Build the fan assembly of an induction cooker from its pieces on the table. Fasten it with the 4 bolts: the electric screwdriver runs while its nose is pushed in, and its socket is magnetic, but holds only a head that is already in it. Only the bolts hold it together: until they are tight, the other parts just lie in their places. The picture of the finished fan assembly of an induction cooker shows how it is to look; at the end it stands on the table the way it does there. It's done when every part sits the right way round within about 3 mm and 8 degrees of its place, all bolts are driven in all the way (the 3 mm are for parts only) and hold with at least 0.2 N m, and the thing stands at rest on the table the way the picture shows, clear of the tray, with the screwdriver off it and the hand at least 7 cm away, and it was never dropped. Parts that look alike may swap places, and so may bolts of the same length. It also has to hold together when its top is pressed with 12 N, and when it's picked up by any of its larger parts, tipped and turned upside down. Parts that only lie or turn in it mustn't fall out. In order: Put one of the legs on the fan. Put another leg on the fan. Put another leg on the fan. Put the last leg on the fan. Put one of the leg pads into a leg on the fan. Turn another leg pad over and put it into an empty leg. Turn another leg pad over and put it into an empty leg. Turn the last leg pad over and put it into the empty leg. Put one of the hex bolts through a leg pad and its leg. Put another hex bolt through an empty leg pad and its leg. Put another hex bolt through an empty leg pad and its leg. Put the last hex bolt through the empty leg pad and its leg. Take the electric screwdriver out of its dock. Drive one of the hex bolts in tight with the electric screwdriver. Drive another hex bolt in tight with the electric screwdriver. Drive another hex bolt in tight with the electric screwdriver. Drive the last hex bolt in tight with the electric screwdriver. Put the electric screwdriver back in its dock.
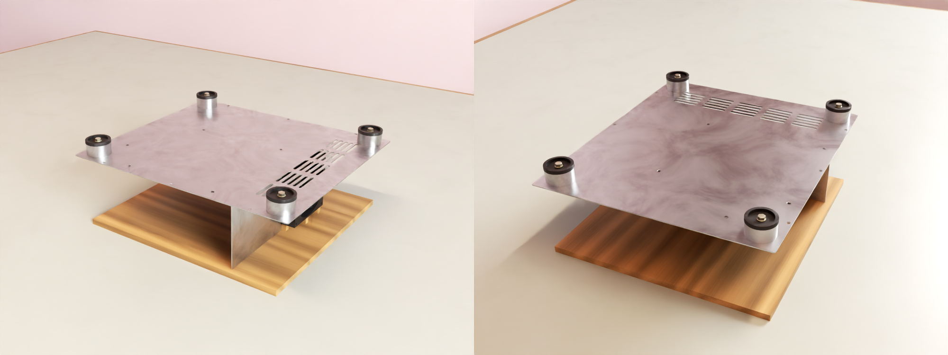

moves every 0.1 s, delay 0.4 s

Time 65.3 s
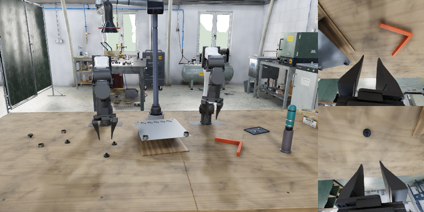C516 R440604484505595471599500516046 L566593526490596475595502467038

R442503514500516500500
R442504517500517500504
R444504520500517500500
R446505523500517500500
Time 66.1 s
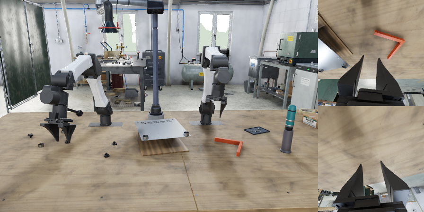C516 R395609494493596474596500472050 L570593530490596475595502467038

R458504534500517500500
R464504533501515500500
R471505529500513501500
R479507522500509501500
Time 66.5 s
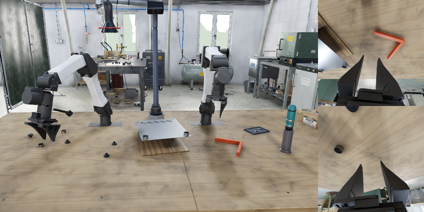C516 R376612506488597478587500451050 L570593531490596475595502467038

R487512515500506500500
R494518508501503499500
R498518505
R500513502502501499500
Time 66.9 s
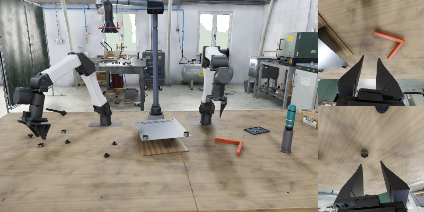C516 R364615517484597482578501438050 L570593531490596475595502467038

R501508502
hold
hold
hold
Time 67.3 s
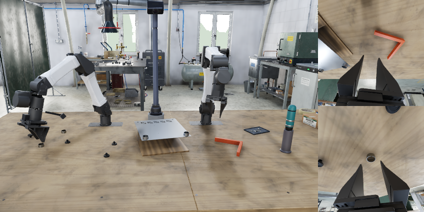C516 R363620518484597482577501436050 L570593531490596475595502467038

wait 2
R501507501501501499497
R501512501501502499500
R501516501501503499497
R502517501
R501514501501502499497
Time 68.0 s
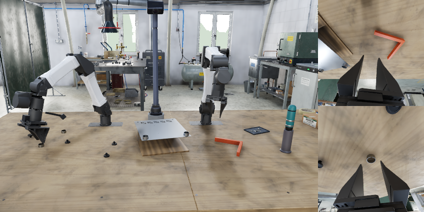C516 R363620519484597483576501436048 L570593531490596475595502467038

R500511501501501499500
R501509501501500499497
hold
R501506502501500500497
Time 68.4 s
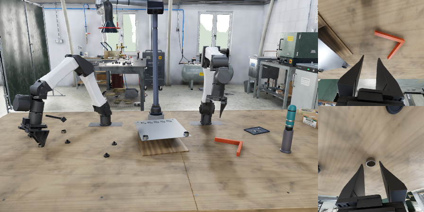C516 R363624518485597483575500434041 L570593531490596475595502467038

hold
R501505502501500499497
hold
R502504501501500499497
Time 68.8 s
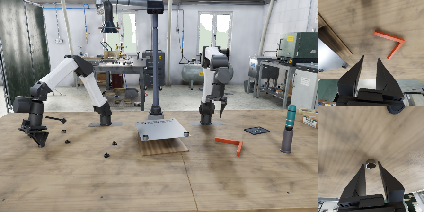C516 R363625518485597483575500434035 L570593531490596475595502467038

hold
R501504502501500499497
hold
R502504501501500499497
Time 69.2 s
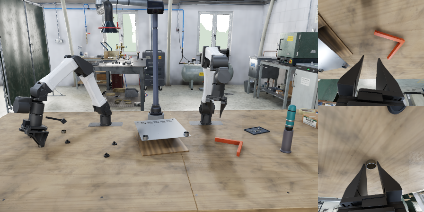C516 R363625518485597483575500434029 L570593531490596475595502467038

hold
R501504502501500499497
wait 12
R501497500500500500500
R502483497499500501500
R509473497499499501500
R520468497499497501500
R533469497499494501500
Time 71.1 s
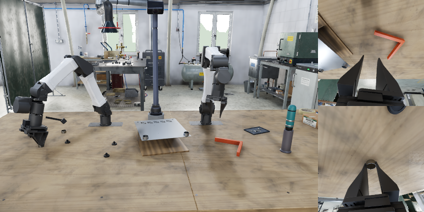C516 R363625518485597483575500434025 L570593531490596475595502467038

R543471498498492501500
R551475503499491501500
R555479509501490500500
R556482514502490500500
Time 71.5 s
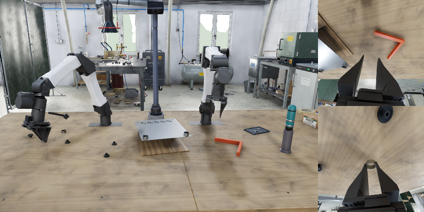C516 R370617518486598483578500437025 L570593531490596475595502467038

R555483519502490500500
R553483521501490500500
R552483520501489500500
R553485519501487500500
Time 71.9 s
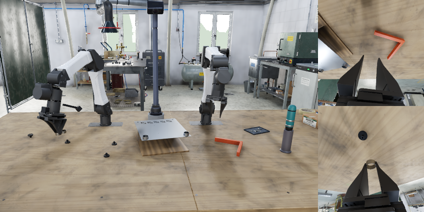C516 R391609519488597480586500449025 L570593531490596475595502467038

R554486518501486500500
R553487519501486501500
R551488521501486501500
R550489525501485501500
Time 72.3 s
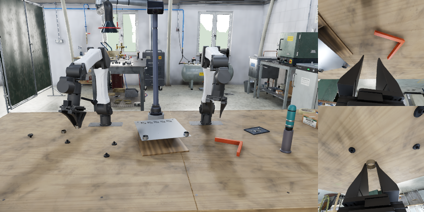C516 R411602525492597479593500463025 L570593531490596475595502467038

R549489528501484501500
R549490527500484501500
R549493522500484501500
R551496518500484500500
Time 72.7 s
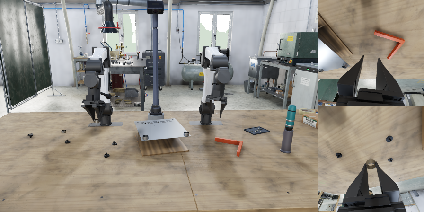C516 R432598531496597478599500484025 L570593531490596475595502467038

R553498514499485500500
R550501514499486500500
R546503515499487500500
R536507515499490500500
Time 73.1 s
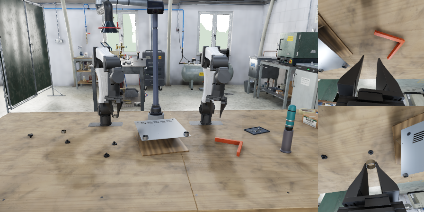C516 R452595540502597478600500507025 L570593531490596475595502467038

R525512512500493501500
R514516509500496501500
R505519505
R500516503
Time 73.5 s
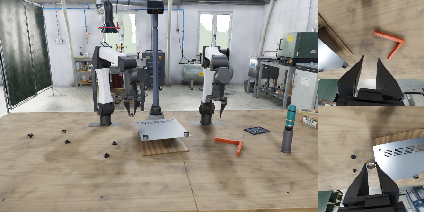C516 R467596546505597478597500523025 L570593531490596475595502467038

hold
hold
hold
hold
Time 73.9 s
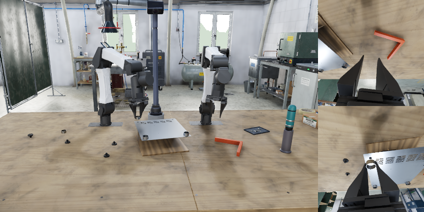C516 R473602549506597478596500529025 L570593531490596475595502467038

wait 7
R500504500
R500507500500501500500
R500509500
R500509500500500500500
R500508500
R500507501
R499505501500501500500
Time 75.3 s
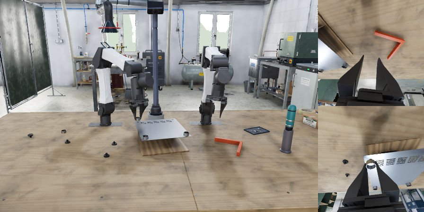C516 R473603548507597478596500528025 L570593531490596475595502467038

hold
hold
hold
hold
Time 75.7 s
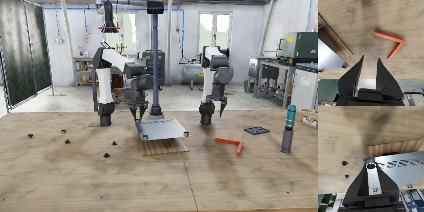C516 R473605548507597478596500528025 L570593531490596475595502467038

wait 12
R500503500500501500515
hold
hold
R499503501
R499502501
R499492499499500500500
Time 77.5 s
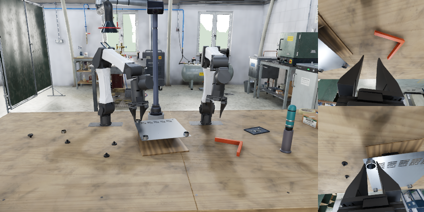C516 R473605548507597478596500528039 L570593531490596475595502467038

R498481497499500499500
R490474495499502499500
R479474492499505498500
R463482493499508499500
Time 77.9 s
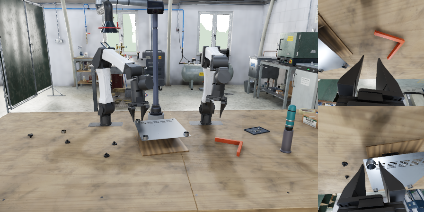C516 R472605548507597478596500528040 L570593531490596475595502467038

R451489496500510500505
R444495502501512501500
R442498508503513501500
R444501511503514500500
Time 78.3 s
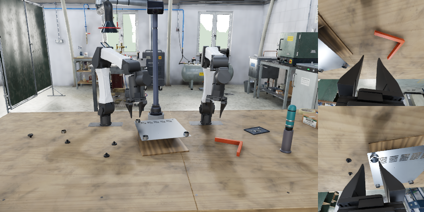C516 R466598547506597478597500523040 L570593531490596475595502467038

R445502512502515500500
R446505510501516500500
R446508507501517499500
R447511507501518499500
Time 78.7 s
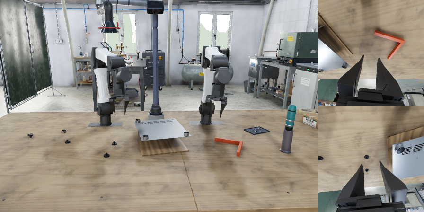C516 R448596546502597477600500509045 L570593531490596475595502467038

R448512510500518499505
R449513514500518499500
R451515515501518499500
R450517513501517499500
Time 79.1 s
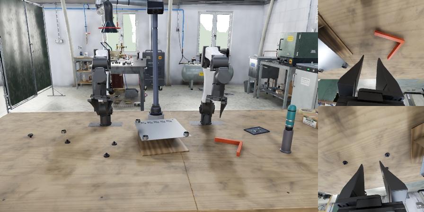C516 R424598548496598478598500482045 L570593531490596475595502467038

R450519509500515499500
R451521509500514499500
R452523511500513499500
R457522514500512499500
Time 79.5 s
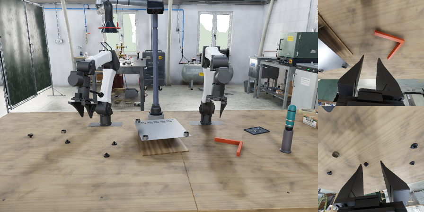C516 R404603553491598480590500457050 L570593531490596475595502467038

R463520516500510499500
R472519515500508499500
R481519511500505499500
R491519507500503499500
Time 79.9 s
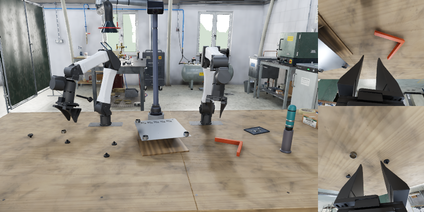C516 R385610556487597482580500440050 L570593531490596475595502467038

R497517503
R501513502
R501507501
hold
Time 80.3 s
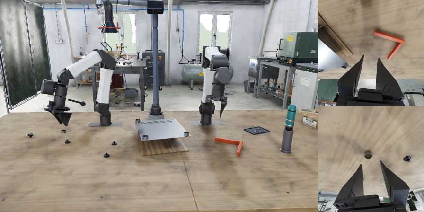C516 R374616561485597483573499432050 L570593531490596475595502467038

hold
hold
hold
hold
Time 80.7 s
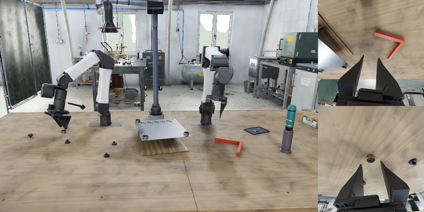C516 R374620562485597483573499431050 L570593531490596475595502467038

R501505500500500499497
R501509500
R501513501500500499497
R502514501
R502513501500500500497
R502510500
R501508500500500499497
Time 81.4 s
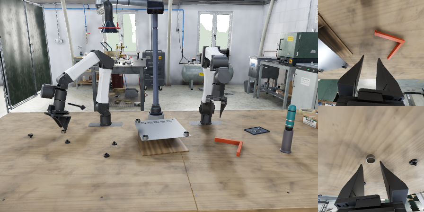C516 R374621562485597483573499431044 L570593531490596475595502467038

hold
R502504501501500499497
hold
R501502501500500499497
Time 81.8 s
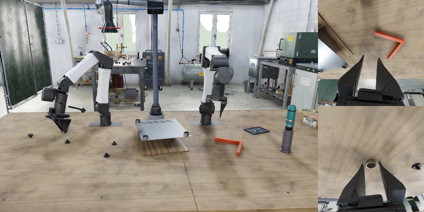C516 R374625562484597483573500432038 L570593531490596475595502467038

hold
R502503501500500500497
hold
R501502501501500500497
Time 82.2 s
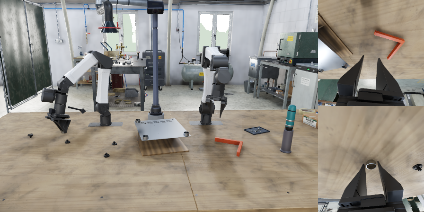C516 R374625562485597483573500432032 L570593531490596475595502467038

hold
R501501501500500499497
hold
R502502501501500499497
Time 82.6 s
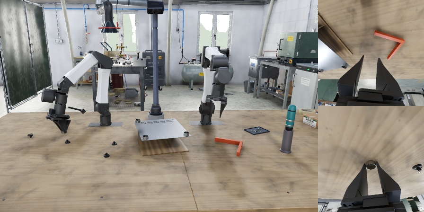C516 R374626562485597483573499432029 L570593531490596475595502467038

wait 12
R501501501
R501495499500500500500
R500484496499499501500
R501477487499496501500
R504476476499492501500
R511480465500487501500
R518484458500483500500
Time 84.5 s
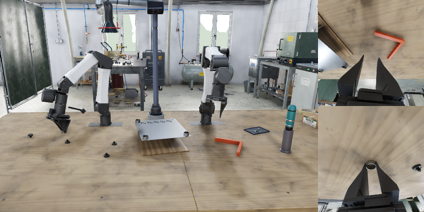C516 R375624562485597483574499432025 L570593531490596475595502467038

R525488454500480500500
R530489454500480500500
R536489456501480500500
R540489457501480500500
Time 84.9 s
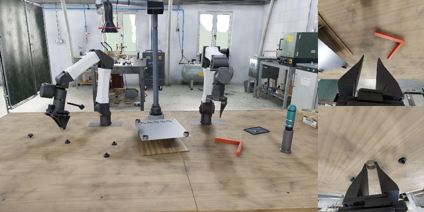C516 R378616549488597480584499446025 L570593531490596475595502467038

R545489461501481500500
R549490465500481500500
R552490470500481500500
R553491473501481500500
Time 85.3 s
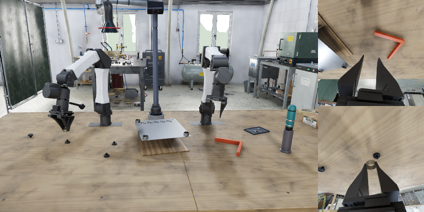C516 R391612532494597477596499471025 L570593531490596475595502467038

R555491477501482500500
R557491481500482500500
R559491486500482500500
R559492490501483501500
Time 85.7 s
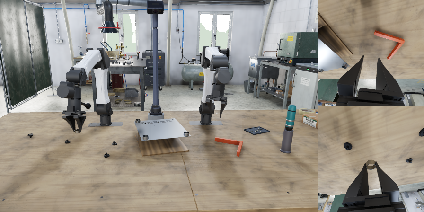C516 R411609519501597476600499498025 L570593531490596475595502467038

R559493495501483501500
R559493500500483501500
R560493504500483501500
R560494507501484500500
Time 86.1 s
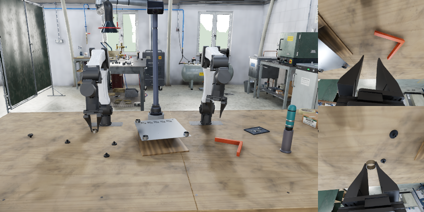C516 R434605513507597477597498523025 L570593531490596475595502467038

R558495512501484500500
R557495517500484501500
R556494521500484501500
R556494524501484500500
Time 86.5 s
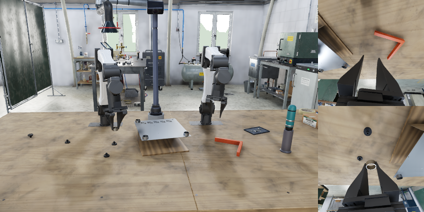C516 R457603514512597479589498545025 L570593531490596475595502467038

R554495528501484500500
R551495531500484500500
R549496535500484501500
R548496538501485501500
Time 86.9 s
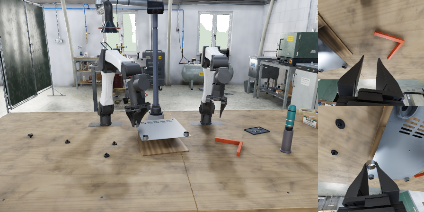C516 R479600522517597483577498564025 L570593531490596475595502467038

R545497541501485501500
R541498543500485500500
R536498543500486500500
R531499541500488501500
